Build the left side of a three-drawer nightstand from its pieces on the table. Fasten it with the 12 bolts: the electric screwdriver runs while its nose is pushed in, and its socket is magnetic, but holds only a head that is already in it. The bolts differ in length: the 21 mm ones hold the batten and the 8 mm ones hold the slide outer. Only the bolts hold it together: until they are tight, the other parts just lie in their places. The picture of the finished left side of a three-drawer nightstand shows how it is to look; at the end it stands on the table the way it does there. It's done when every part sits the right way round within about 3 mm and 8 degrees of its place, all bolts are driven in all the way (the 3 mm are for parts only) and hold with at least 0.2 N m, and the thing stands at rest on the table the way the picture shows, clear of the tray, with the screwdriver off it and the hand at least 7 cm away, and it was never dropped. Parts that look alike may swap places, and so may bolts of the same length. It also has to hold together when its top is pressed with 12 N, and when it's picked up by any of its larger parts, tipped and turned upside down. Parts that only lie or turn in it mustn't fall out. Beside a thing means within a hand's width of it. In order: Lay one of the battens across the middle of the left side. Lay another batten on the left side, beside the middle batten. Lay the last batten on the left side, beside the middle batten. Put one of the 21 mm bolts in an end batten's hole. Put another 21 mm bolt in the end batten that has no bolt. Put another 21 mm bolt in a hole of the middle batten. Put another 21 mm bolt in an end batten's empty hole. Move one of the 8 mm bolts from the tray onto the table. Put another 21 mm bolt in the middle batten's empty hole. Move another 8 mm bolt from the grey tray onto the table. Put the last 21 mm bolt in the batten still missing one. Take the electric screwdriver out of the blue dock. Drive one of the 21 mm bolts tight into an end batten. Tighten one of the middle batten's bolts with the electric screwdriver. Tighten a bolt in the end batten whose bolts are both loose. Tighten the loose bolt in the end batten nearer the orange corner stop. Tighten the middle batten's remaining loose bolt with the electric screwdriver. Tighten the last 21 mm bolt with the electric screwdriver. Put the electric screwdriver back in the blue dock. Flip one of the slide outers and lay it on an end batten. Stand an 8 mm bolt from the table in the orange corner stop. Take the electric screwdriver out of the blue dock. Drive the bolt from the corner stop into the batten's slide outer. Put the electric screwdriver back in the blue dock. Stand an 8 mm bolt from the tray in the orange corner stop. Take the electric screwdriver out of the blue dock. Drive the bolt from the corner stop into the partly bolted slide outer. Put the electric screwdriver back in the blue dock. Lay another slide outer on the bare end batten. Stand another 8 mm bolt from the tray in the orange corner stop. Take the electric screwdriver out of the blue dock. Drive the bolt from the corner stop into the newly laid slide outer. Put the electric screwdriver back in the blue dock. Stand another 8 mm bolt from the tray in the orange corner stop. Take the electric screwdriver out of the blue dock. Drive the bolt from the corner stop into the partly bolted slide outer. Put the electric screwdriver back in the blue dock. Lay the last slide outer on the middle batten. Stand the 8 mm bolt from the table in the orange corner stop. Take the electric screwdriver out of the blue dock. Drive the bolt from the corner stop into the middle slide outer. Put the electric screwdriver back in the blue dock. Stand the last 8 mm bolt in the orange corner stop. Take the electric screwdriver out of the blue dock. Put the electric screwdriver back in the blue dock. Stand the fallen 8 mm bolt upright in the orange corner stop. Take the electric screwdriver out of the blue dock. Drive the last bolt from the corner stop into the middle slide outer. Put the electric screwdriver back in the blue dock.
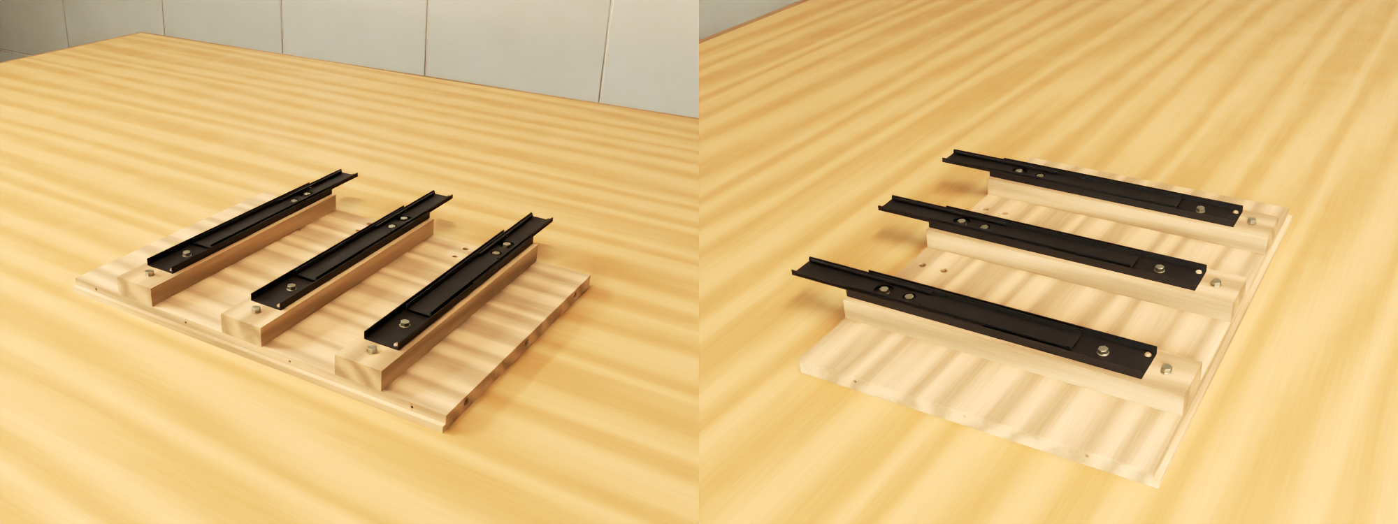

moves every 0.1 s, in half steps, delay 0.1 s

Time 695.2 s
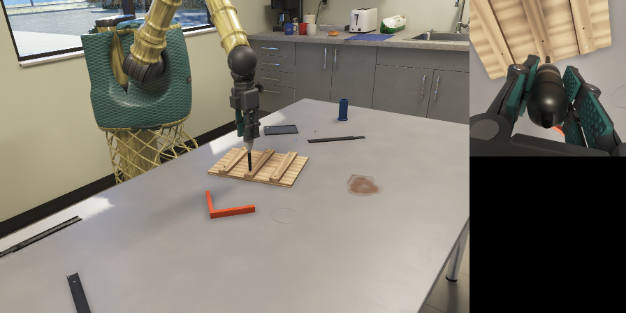C525 R504611532503600504552502414033e463473610

R500498502
R500500502
hold
R500498500
hold
